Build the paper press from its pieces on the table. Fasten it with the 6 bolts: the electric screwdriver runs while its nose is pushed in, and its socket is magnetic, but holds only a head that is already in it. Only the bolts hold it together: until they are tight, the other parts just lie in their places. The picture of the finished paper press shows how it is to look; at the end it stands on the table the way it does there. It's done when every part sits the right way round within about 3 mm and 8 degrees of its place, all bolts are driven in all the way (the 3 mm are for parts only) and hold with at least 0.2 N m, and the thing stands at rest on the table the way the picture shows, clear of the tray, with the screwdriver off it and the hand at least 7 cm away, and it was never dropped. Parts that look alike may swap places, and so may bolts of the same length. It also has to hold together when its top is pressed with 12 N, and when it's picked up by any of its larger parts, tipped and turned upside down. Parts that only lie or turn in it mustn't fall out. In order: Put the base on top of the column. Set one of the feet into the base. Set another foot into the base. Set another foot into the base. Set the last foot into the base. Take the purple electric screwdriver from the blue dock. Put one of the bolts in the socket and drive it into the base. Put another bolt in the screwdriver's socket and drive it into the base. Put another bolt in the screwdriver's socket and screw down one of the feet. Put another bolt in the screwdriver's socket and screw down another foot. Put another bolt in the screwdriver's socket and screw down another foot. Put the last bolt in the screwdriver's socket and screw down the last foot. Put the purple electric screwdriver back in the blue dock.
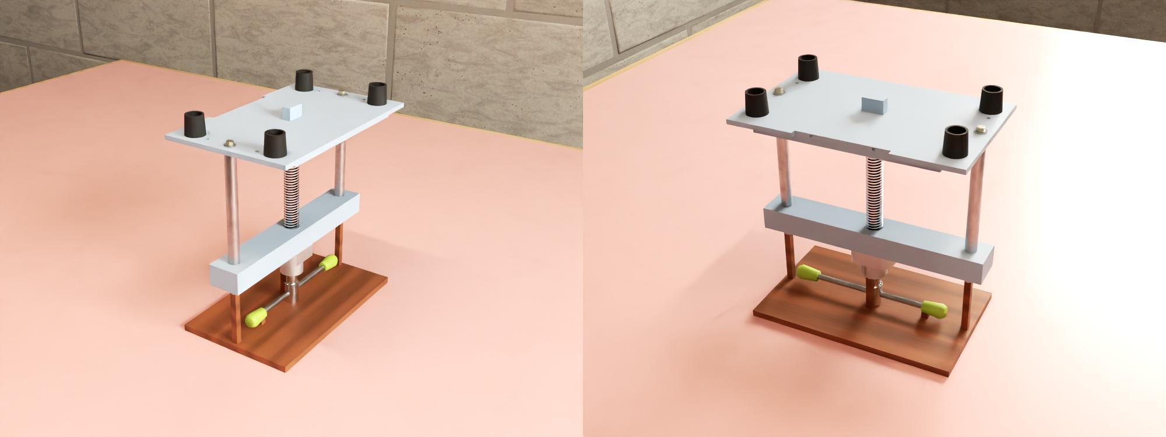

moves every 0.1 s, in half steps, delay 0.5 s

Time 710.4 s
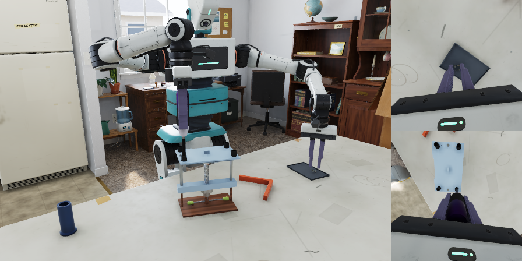C517 R488569463500600500511500401037e425519498 L619636533500600500407499538020e626544604

L501506498
L500504500
hold
hold
L500502500500500500480
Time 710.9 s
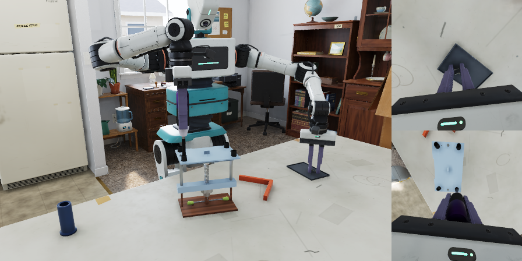C517 R488569463500600500511500401037e425519498 L619642533500600501406500535020e625547603

hold
hold
hold
hold
hold
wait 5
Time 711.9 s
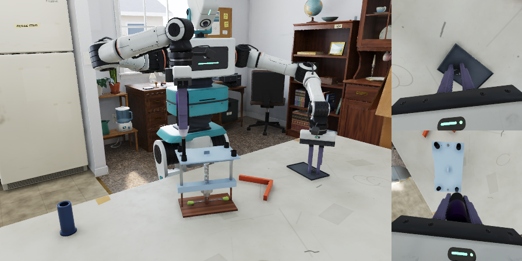C517 R488569463500600500511500401037e425519498 L619642533500600500406500535020e625547603

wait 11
L499502497
L495498496e499492496
L491496495
L490496492
L491500495
L495502496
L499504497
